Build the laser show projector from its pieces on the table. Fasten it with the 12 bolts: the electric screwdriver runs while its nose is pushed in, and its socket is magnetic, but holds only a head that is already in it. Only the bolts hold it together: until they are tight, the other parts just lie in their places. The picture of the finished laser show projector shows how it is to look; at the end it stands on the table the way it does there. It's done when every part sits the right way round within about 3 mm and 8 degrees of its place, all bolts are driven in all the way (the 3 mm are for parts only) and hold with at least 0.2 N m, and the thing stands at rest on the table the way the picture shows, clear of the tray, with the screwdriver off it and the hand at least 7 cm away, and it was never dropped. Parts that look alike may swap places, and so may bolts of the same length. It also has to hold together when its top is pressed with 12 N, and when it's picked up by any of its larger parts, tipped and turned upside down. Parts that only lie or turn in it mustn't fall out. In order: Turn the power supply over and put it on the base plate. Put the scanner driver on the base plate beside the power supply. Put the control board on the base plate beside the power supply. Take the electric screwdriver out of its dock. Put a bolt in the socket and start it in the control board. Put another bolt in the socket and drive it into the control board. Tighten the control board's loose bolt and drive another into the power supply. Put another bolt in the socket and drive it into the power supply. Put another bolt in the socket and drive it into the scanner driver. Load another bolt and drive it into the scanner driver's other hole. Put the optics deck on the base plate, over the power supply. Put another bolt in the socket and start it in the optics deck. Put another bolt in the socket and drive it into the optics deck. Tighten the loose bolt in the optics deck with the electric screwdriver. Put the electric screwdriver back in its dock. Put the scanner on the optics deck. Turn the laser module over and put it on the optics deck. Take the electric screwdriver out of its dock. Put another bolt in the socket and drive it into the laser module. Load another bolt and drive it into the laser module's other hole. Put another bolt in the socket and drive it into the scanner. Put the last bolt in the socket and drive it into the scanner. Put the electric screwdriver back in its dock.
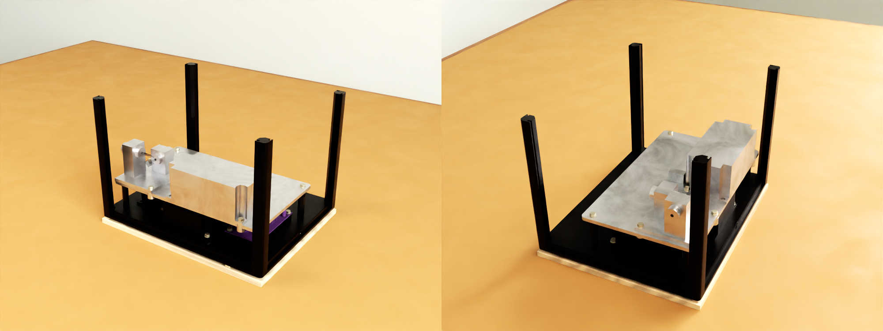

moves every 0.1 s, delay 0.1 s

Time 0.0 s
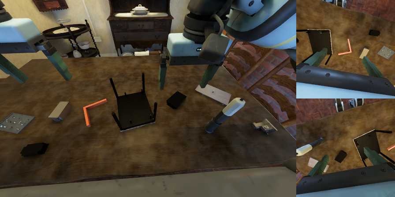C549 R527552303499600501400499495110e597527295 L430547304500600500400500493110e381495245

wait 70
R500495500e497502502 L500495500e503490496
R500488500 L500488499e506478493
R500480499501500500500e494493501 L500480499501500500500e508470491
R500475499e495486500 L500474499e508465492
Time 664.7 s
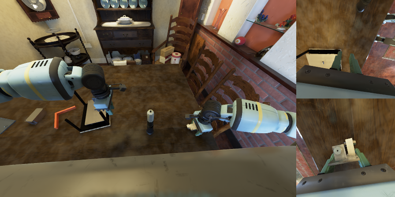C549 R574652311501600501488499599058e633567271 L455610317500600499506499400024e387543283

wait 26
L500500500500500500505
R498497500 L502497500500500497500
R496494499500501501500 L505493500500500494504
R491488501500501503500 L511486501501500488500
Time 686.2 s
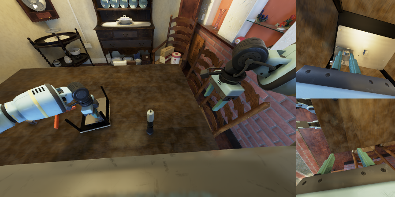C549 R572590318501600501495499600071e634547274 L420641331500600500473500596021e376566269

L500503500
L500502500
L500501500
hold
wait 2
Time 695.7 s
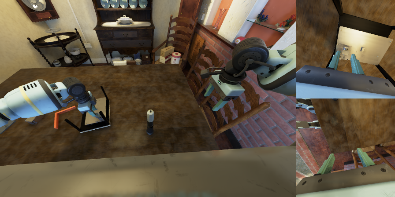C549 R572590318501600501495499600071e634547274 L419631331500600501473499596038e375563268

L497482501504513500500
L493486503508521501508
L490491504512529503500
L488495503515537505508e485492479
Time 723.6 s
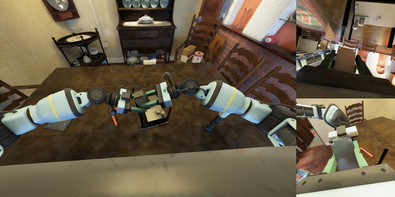C549 R494594322407537495495501600050e612578288 L499601323593536507493499600063e385574274

L488496499
L481494498
L475492498
L472489497
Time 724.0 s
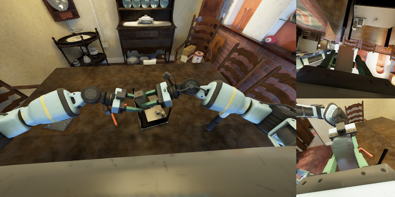C549 R494594322407537495495501600050e612578288 L493599323593536507493499600063e381573271

L472488497
L473489498e485491485
L477491499
L484494500
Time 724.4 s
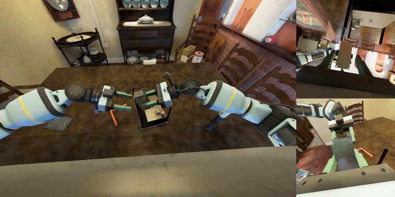C549 R494594322407537495495501600050e612578288 L480595322593536507493499600063e375570264

L491496500
L496498500
hold
hold
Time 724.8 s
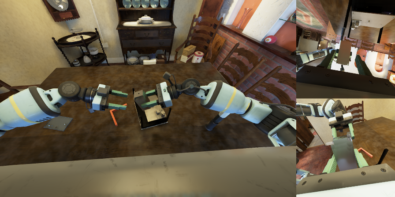C549 R494594322407537495495501600050e612578288 L477593322593536506493499600063e372569261

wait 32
R501499501501500500500 L499500499500500501500
R502499504504499498500 L496499498500500503500
R505501508507497495500 L490499497499500506500
R508503513512494492500 L483500496499500511500
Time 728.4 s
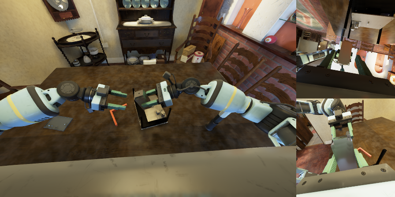C549 R494594323408540495494497600050e612578288 L476593321592539506493499600063e372568261

R511506518518491489500 L476500494499500516500
R514509524523488485500 L469500491499500521500e490471493
R516514528526483482500 L461500489499500525500
R517519530528479480500 L453499488498500530500
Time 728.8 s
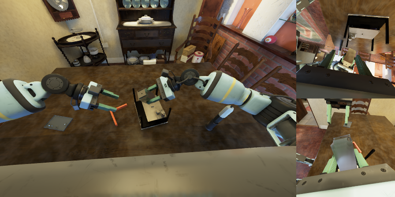C549 R500598332419558496475472593050e610573293 L464593318579562506493499600063e368559259

R517524530527475478500 L448499488497500533500
R518527529526472477500 L446498489498501534500e497476497
R517529527524470477500 L448497490498501532500
R517532525521467476500 L452496490498500529500
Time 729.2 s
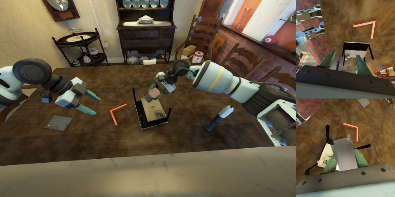C549 R507609345444583497432456558050e600566300 L441593313541591504494499600063e365548255

R515533523518466476500 L459495491498500526500
R514533521514466477500 L467495492498500521500
R512532519510469479500 L476496494498501516500
R509531516507473482500 L484497496499501511500
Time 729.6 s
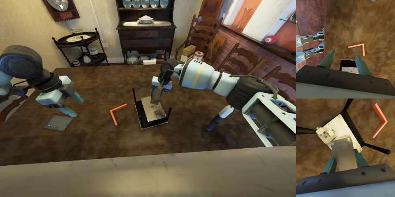C549 R514624355477597499403477506050e586563306 L425591310508600501493499600063e365543255

R506528511504478485500 L491499498499500507500
R504522507502484489500 L496500499
R503517505501489493500 L499500499
R502511502
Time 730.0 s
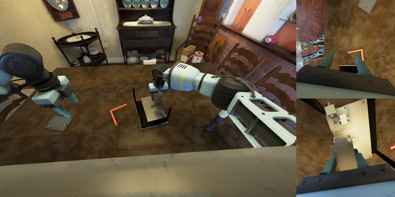C549 R516636360497600500403497475050e573564308 L421590309500600500494500600063e365542255

R501506501501498499500
hold
R499499500500500500500
hold
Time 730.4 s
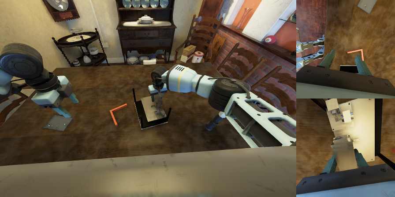C549 R517638360499600501404499472050e570566308 L421590309500600500494500600063e365542255

hold
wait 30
R500499500
R499501500
R499504501500500499500
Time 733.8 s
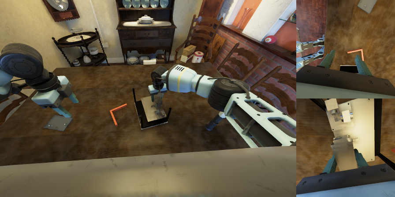C549 R517639360499600500404499472050e570566308 L421590309500600500494500600063e365542255

R500505501
R500505501
R500504501
R499503500
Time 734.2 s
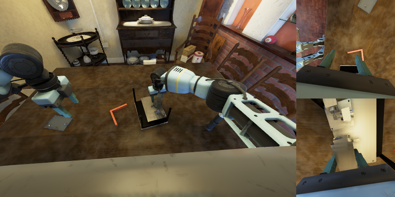C549 R517641361499600500404500473050e568567307 L421590309500600500494500600063e365542255

R500501499
R500501499
hold
hold
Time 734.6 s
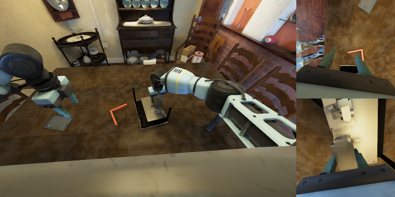C549 R516642361499600501404499473050e568568307 L421590309500600500494500600063e365542255

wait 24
R500500500500500499514
R500500500500500499513
hold
R500500500
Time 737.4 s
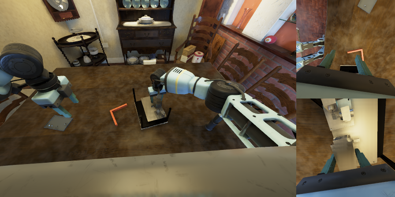C549 R516642361500600501404500473063e568568308 L421590309500600500494500600063e365542256

hold
hold
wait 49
R500498500
R500495500
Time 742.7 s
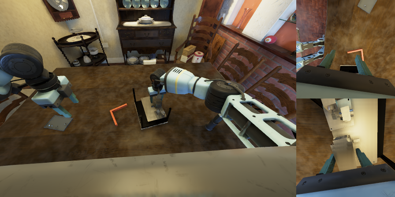C549 R516642361500600501404500473063e568568307 L421590309500600500494500600063e365542256

R500491501
R500488502
R500483502
R500479501
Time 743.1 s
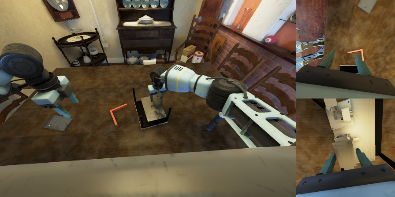C549 R516638361500600501404500473063e568566308 L421590309500600500494500600063e365542256

R502475500
R505472498
R511472495500501500500
R517473491
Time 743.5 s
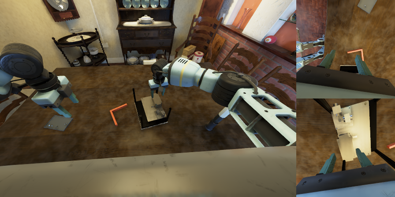C549 R518627361500600501404500473063e572561309 L421590309500600500494500600063e365542256

R525474486499502500500
R531474484499503501500
R536475482e543484490
R539474480500503500500
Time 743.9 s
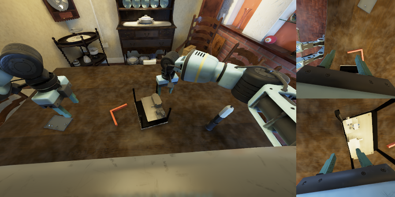C549 R529615355499600501403499476063e586555307 L421590309500600500494500600063e365542255

R542475479500503500500
R543475479499503500500
R545477479499503500500
R545480479499503500500
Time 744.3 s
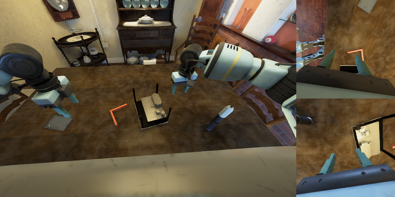C549 R548604346499600501402499480063e606548300 L421590309500600500494500600063e365542255

R546483479499503500500
R547486479499503500500
R548491477499503500500
R548495475500504500500
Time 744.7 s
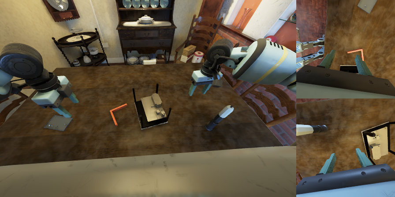C549 R568597337499600501401499485063e623546287 L421590309500600500494500600063e365542255

R548499475500503500500
R547501475499503500500
R543500477499503500500
R539498481500503499500
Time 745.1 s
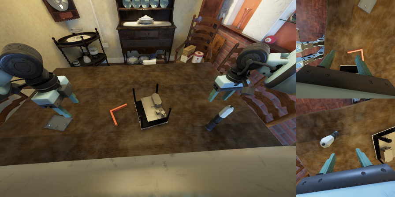C549 R589597326498600501401498490063e637546270 L421590309500600500494500600063e365542256

R532497485500502499500
R525496489499501500500
R517497493499501500500
R511499496500501500500
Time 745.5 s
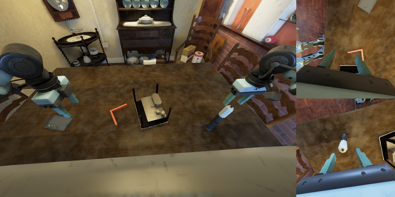C549 R602595320499600500400499492063e644546257 L421590309500600500494500600063e365542256

hold
hold
R500500500
hold
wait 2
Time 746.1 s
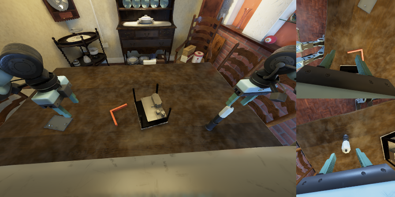C549 R604595319499600501400499493063e644546254 L421590309500600500494500600063e365542256

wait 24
R500501500500500500491
R500504501
R500509501500500500492
R501516500
R501522499
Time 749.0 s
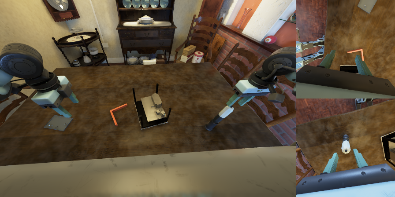C549 R603597319498600501400499493049e644546254 L421590309500600500494500600063e365542256

R500525499
R499526499
R498525499
R498522499e499501502
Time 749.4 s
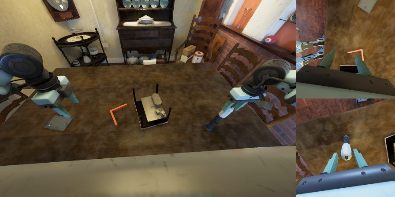C549 R604607319499600500400499493049e644548254 L421590309500600500494500600063e365542256

R499519499
R500515500
R500512500
R500506501
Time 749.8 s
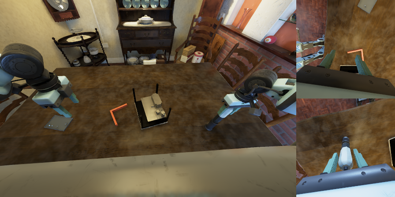C549 R603616319499600500400499493049e644549255 L421591309500600500494500600063e365542256

R500503501
R500501500
hold
R500500500500500500460
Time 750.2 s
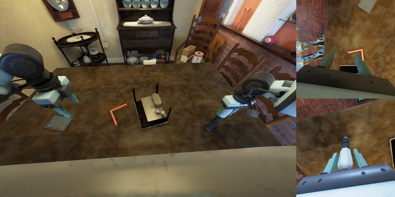C549 R603618319499600501400499493049e644550255 L421591309500600500494500600063e365542256

R500500500500500500460
R500500500500500500460
R500500500500500500490
R500500500500500500490
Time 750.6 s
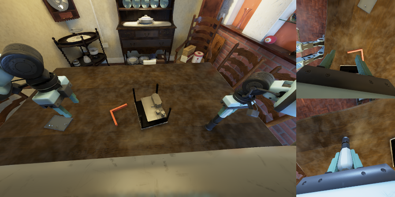C549 R603618319499600501400499493033e644550255 L421591309500600500494500600063e365542256

R500500500500500500490
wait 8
R500499500
R500497500
R500493499
R499485500
R499477500
R500472500
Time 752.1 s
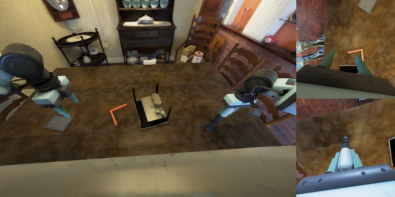C549 R603614319499600501400499493033e644549255 L421591309500600500494500600063e365542256

R500470500
R500469500
R500469501
R500472501
